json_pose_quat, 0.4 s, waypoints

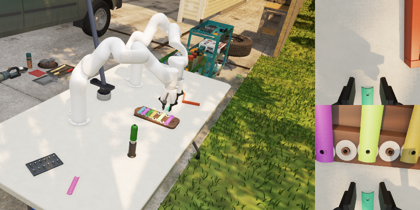R 447 106 42, 0 0 -100, -99 -14 0, 36. L 423 267 43, 0 0 -100, 99 15 0, 39. Camera 1058 -1475 1010, -35 80 -49, 88 46 12
{"right": {"position": [0.447, 0.106, 0.042], "rotation": [0.000, 0.756, -0.655, 0.000], "gripper": 0.036}, "left": {"position": [0.423, 0.267, 0.043], "rotation": [0.000, 0.653, 0.757, 0.001], "gripper": 0.039}}

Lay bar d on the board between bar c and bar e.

{"right": {"position": [0.446, 0.111, 0.024], "gripper": 0.008}, "left": {"position": [0.424, 0.262, 0.025], "gripper": 0.008}}
